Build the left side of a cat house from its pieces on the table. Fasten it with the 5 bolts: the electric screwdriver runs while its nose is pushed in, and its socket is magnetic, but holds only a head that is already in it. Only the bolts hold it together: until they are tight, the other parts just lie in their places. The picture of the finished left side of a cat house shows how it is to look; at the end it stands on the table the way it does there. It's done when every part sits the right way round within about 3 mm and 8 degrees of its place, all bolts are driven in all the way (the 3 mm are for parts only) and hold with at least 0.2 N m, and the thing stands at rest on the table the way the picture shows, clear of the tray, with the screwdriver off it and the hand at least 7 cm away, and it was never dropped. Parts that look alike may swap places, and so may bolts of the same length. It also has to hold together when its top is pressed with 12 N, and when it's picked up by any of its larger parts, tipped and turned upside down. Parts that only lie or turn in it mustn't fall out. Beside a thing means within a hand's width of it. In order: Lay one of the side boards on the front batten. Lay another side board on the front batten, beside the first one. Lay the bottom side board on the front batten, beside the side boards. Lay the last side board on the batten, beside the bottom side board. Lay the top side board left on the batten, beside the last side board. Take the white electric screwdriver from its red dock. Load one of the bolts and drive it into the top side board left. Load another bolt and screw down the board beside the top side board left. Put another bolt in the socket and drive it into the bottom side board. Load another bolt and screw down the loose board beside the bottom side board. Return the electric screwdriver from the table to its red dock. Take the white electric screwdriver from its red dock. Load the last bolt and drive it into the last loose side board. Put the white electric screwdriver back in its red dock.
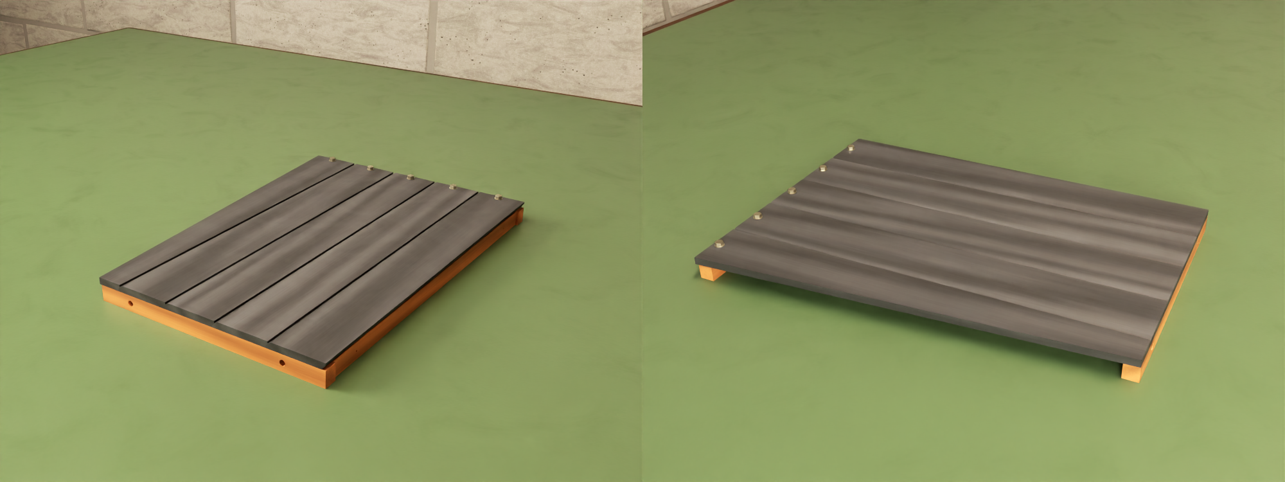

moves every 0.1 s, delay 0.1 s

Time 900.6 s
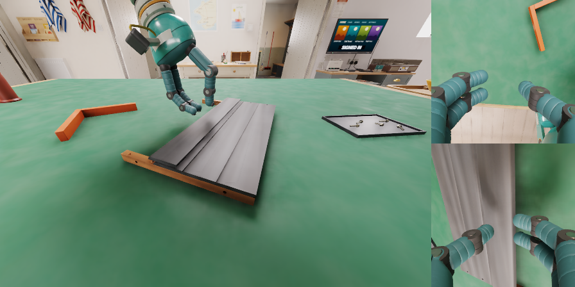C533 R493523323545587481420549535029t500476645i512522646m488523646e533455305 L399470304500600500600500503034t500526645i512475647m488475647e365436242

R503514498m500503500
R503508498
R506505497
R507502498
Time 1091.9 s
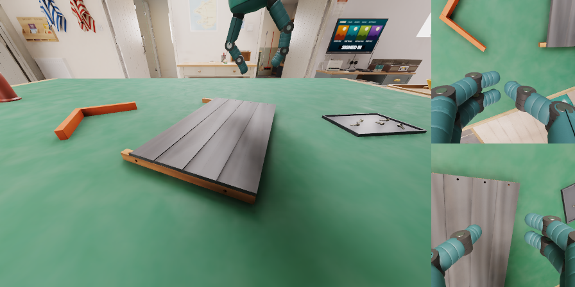C533 R528504335522597495595477477049t500467646i512532647m488532647e571414295 L446482299499600500585501447010t500514645i512486646m488487646e380432273

R548493479501500504500e561498479 L548514495500517499500t500501500
R548493479501500504500e566509476 L549513495500518499500
R549493479500500504500e564515472 L550514495500518500500
R550493480500500504500e560518468 L550514495500517500500e546502534
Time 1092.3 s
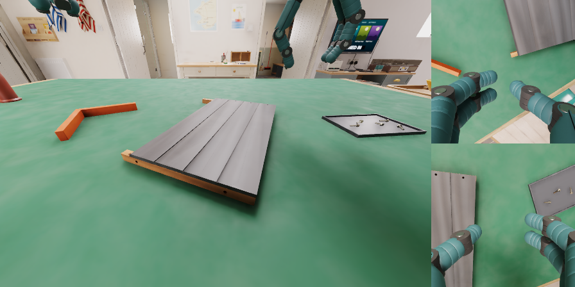C533 R549501326516599497596484477049t500467646i512532647m488532647e599417284 L468489297500600500568500427013t500516645i512485647m488485647e396434290

R549492480501500504500 L550513495500517499500
R548494479501500504500e551522460 L550513495500517499500
R547495479500500504500 L549514495500517499500
R548495479500500504500 L548513496500518500500
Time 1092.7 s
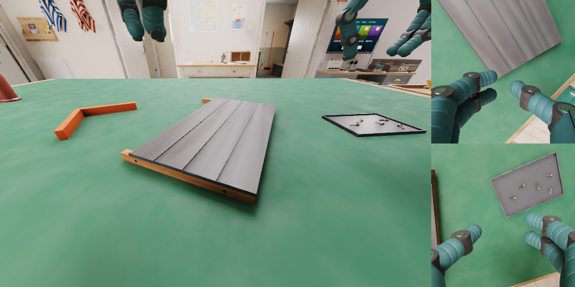C533 R570498317509600499597491477049t500467646i512532647m488532647e621425266 L489494294500600500547500412013t500516645i512485647m488485647e418436302

R548495479500500504500 L547513496500518500500e549507513
R546494480501500504500e528526453 L547513495500517499500
R542494482501500503500 L548513494501517499500
R535494486500500502500 L548513495501517499500
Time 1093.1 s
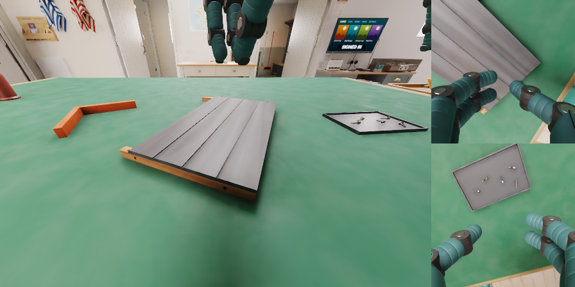C533 R591494309502600500598498478049t500467646i512532647m488532647e635435246 L511499292500600500523500403013t500516645i512485647m488485647e441438305

R524498490 L547516494500517500500
R514497495500500501500 L545513495500517499500
R506499498 L541511496500515499500
L534509496500512499500
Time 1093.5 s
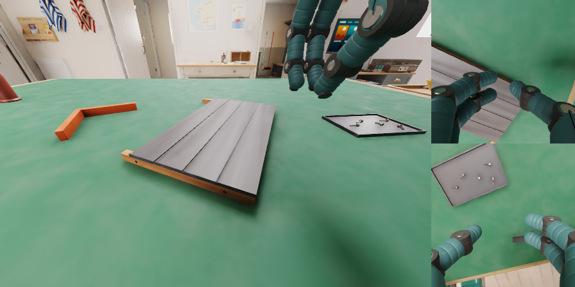C533 R599494304500600500597500477049t500467646i512532647m488532647e636439239 L530506290500600500496500400013t500516645i512485647m488485647e460444305

R500500500 L525507497500509499500
L515504499500505499500
L506502499
hold
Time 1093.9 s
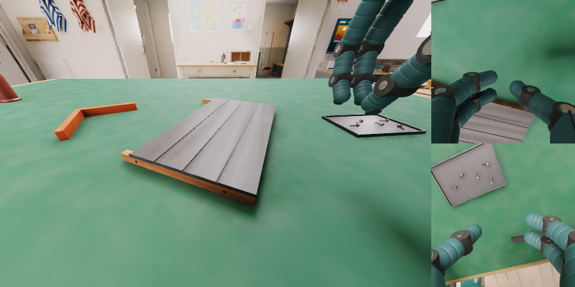C533 R599494304500600500597500477049t500467646i512532647m488532647e636439239 L540509289500600500485500401013t500516645i512485647m488485647e467446303

L500500500
hold
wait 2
B500498500
B499495500
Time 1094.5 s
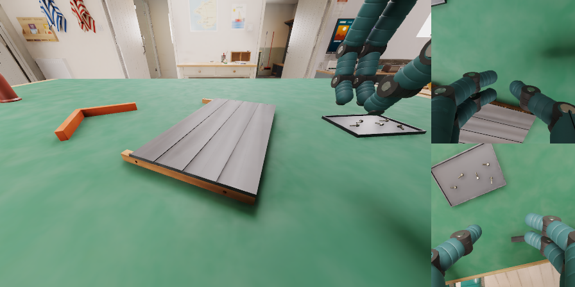C533 R599494304500600500597500477049t500467646i512532647m488532647e636439239 L540509289500600500485500401013t500516645i512485647m488485647e467446303

B498492500
B498488500
B497485500
B496482500
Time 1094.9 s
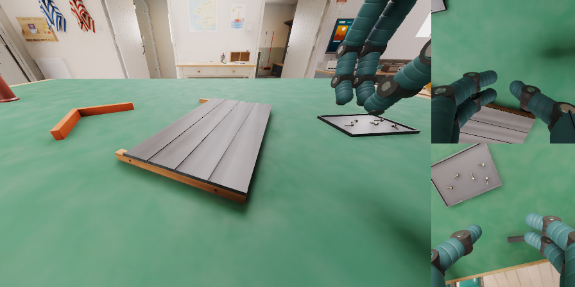C532 R601495304500600500598500479049t500467646i512532647m488532647e639440239 L542510288501600500487500401013t500516645i512485647m488485647e469447301

B496480500
B496477499
B495474499
B495471500
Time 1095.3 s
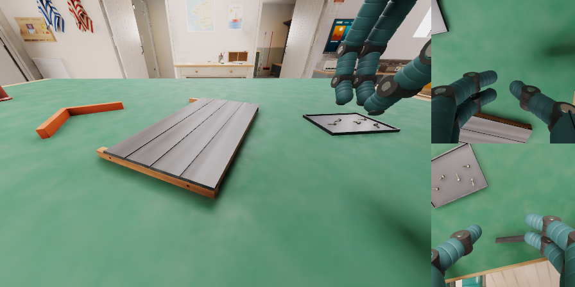C532 R604489305500600500597500478049t500467646i512532647m488532647e642435239 L545505289500600500486500401013t500516645i512485647m488485647e473442303

B494469500
B494468500
R500500500 B493466500
B493465499
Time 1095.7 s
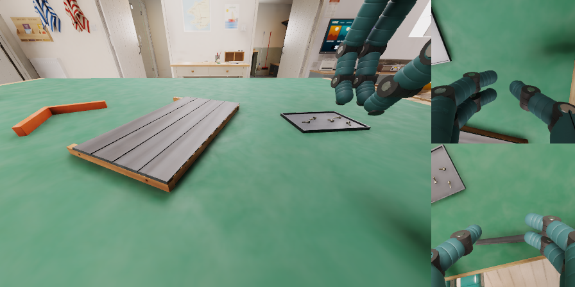C533 R602494304500600500597500477049t500467646i512532647m488532647e640439238 L543509288500600500485500401013t500516645i512485647m488485647e471446302

B493463499
B493462500
L500500500 B493461500
B492461499
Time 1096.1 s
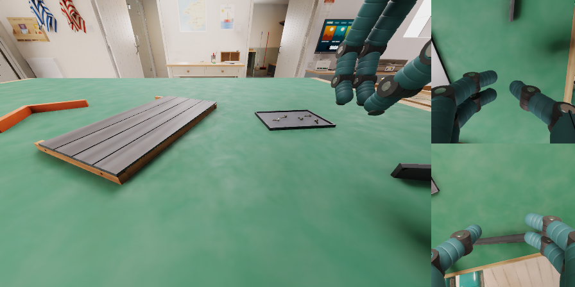C533 R603494305500600500597500477049t500467646i512532647m488532647e642440239 L544509290500600500485500401013t500516645i512485647m488485647e473446304

B492461499
B492461500
B493461500
B493462500
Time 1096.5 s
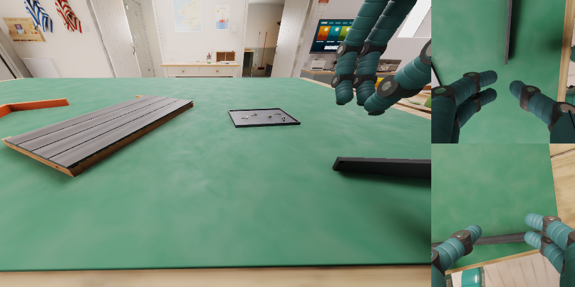C533 R605494305500600500597500477049t500467646i512532647m488532647e643440240 L546509289500600500486500401013t500516645i512485647m488485647e474447304

B493463499
B493464499
B493466500
B494468500
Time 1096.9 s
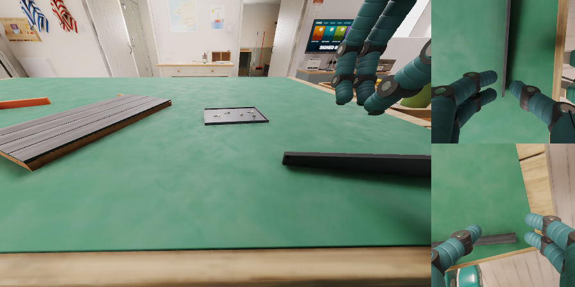C533 R601492305500600500598500478049t500467646i512532647m488532647e640438240 L542507289500600500486500401013t500516645i512485647m488485647e470444302

B494469500
B495471500
B495474500
B495477499
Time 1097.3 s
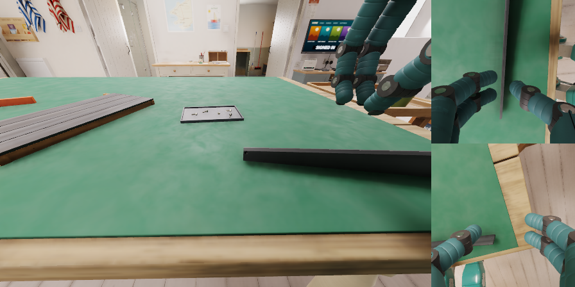C533 R604496303500600500597500477049t500467646i512532647m488532647e642441238 L545511288500600500485500401013t500516645i512485647m488485647e473448303

B496479499
B497482500
B497485500
B498488500
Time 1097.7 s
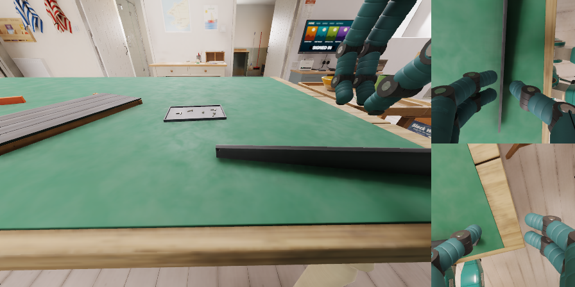C533 R600490303500600500598500479049t500467646i512532647m488532647e638436238 L541505286500600500487500401013t500516645i512485647m488485647e468442300

B498491500
B499495500
hold
hold
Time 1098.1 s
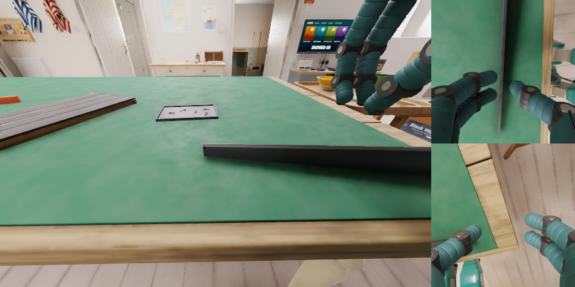C533 R602493305500600500597500478049t500467646i512532647m488532647e638438240 L542508289500600500486500401013t500516645i512485647m488485647e469445304

hold
hold
hold
hold
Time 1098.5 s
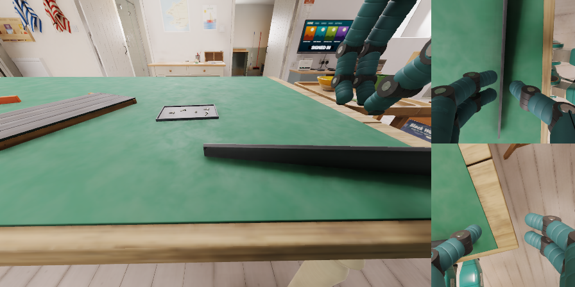C533 R595492304500600500597500477049t500467646i512532647m488532647e631437239 L536507288500600500485500401013t500516645i512485647m488485647e462444303

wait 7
L498503500
L495507501
L494513502
L496518502
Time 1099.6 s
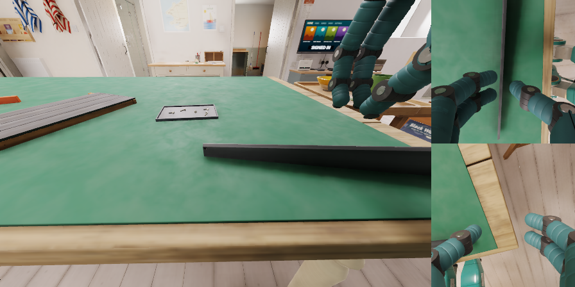C533 R601493305500600500597500478049t500467646i512532647m488532647e638438240 L541510290500600500486500401013t500516645i512485647m488485647e467447304

L498519501
L500516500
L501510500
L500505500
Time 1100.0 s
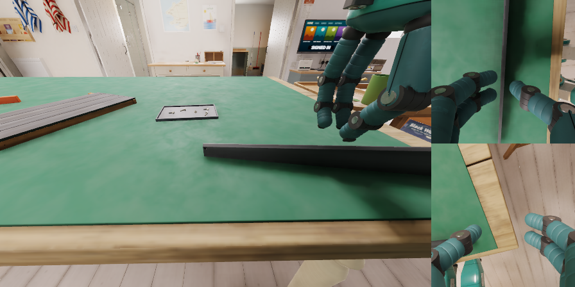C533 R601493305500600500597500478049t500467646i512532647m488532647e638438240 L540518290500600500486500401013t500516645i512485647m488485647e467451305

hold
L500500500
hold
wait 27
L501503500501500500500
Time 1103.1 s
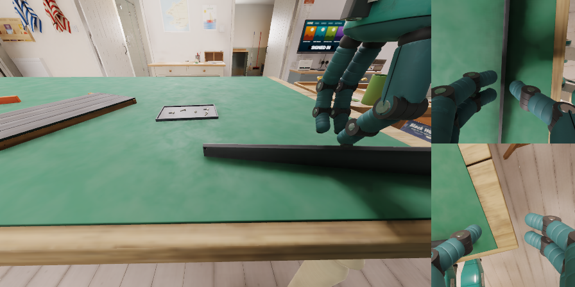C533 R595492304500600500597500477049t500467646i512532647m488532647e631437239 L534517289500600500485500401013t500516645i512485647m488485647e461450304

L501508500503500500500
L501513499504500500500
L501514499
L501513501
